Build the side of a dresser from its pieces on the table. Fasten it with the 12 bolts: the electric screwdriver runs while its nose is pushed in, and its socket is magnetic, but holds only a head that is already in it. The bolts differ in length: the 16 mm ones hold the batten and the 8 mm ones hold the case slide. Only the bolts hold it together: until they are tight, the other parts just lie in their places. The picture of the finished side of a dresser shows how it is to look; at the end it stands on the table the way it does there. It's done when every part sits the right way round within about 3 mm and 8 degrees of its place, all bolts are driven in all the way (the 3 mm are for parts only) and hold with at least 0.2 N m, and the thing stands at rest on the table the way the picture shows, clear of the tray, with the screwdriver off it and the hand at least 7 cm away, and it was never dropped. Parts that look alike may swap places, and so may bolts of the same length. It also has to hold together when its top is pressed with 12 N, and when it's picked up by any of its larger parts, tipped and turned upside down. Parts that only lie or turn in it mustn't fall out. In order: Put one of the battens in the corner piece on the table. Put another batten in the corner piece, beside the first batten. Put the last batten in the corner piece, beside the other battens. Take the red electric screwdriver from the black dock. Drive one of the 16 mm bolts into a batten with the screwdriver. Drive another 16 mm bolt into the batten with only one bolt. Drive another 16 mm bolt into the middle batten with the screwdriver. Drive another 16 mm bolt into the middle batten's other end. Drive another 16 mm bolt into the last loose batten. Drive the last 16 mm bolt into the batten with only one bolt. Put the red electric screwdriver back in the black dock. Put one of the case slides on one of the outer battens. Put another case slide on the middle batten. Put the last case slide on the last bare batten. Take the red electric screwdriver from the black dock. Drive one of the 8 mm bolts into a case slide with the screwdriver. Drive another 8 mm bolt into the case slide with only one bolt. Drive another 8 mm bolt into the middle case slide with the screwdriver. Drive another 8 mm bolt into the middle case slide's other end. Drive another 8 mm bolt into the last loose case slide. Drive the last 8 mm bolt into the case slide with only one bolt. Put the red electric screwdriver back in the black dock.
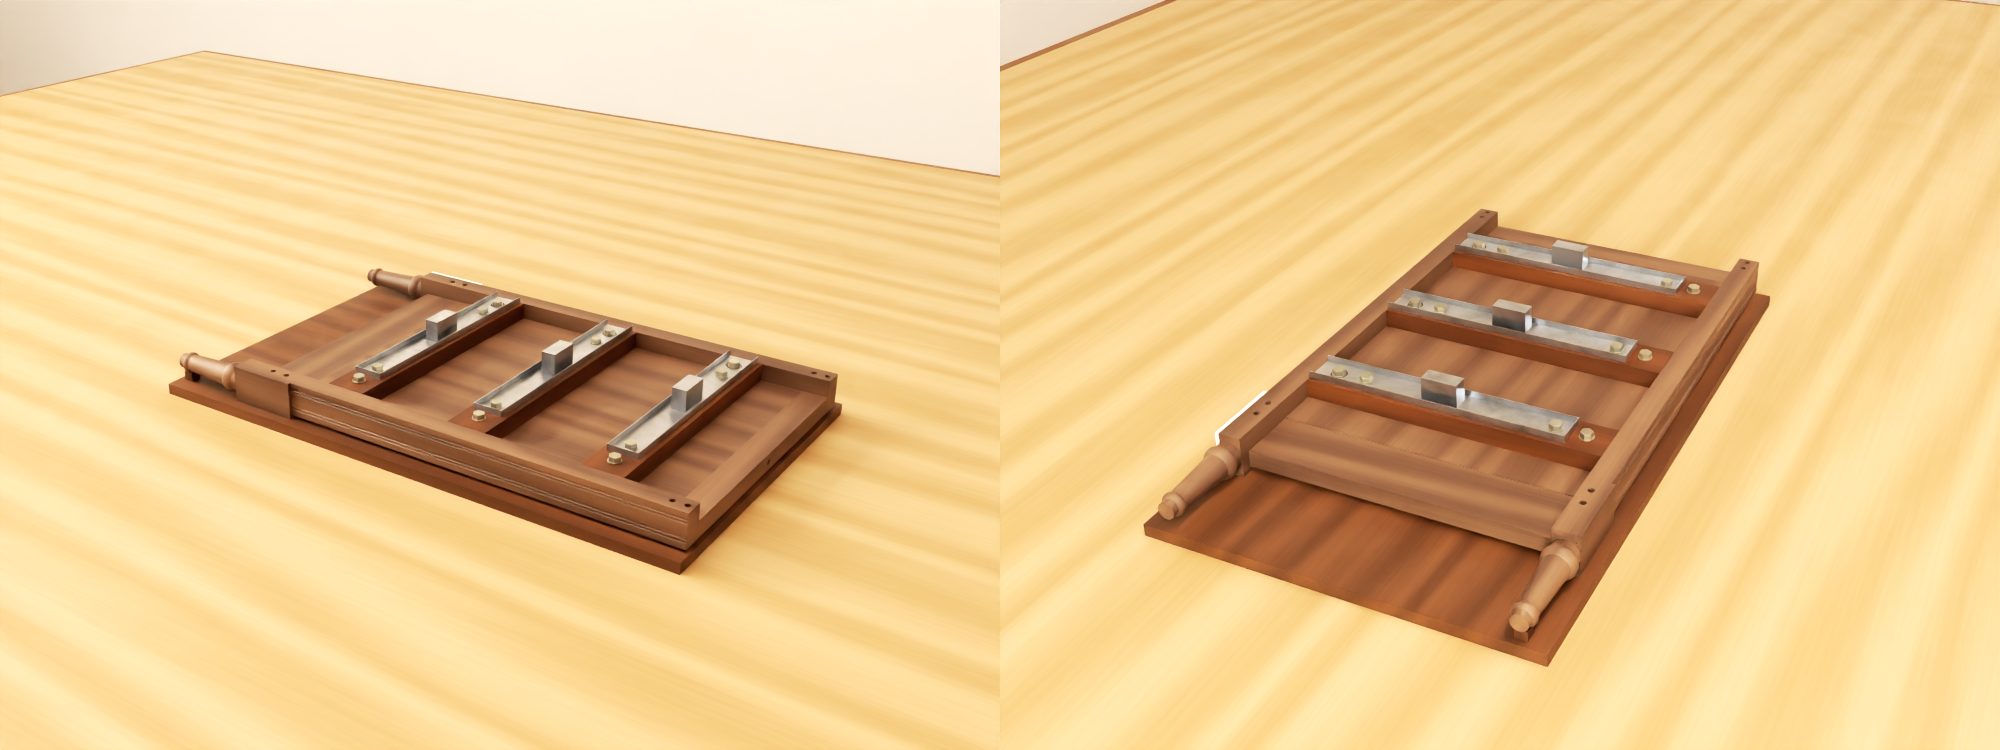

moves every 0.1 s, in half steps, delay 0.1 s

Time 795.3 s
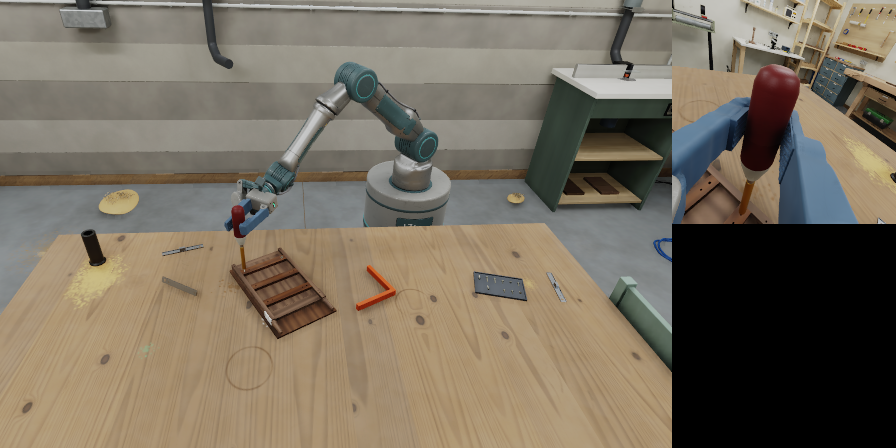C534 R429677496454515413411500547032e517603593

R501498502
hold
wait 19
R502498504
R502502504
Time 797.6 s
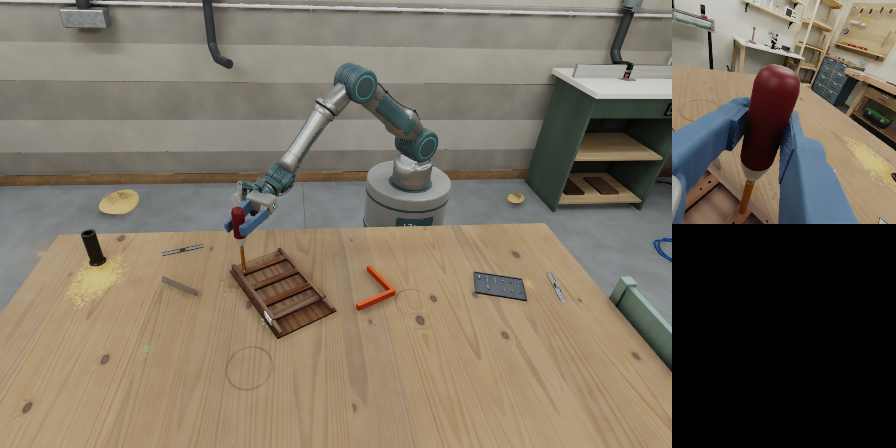C534 R429678496454515413411500547032e517603593

hold
R503504501502500499500
R503504501
hold
